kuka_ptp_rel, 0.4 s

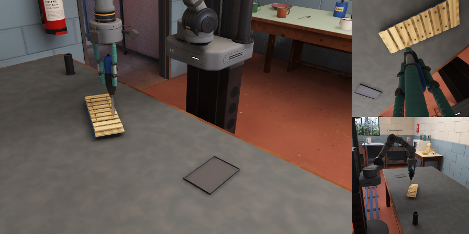R joints -50 64 24 102 -17 63 -26, 509 34 178, 0 0 -100, -9 -100 0, 34. Torso joints 716. Base. Camera 1081 915 612, -62 -61 -49, -71 71 1

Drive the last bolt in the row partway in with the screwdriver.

GRIP(20.3)
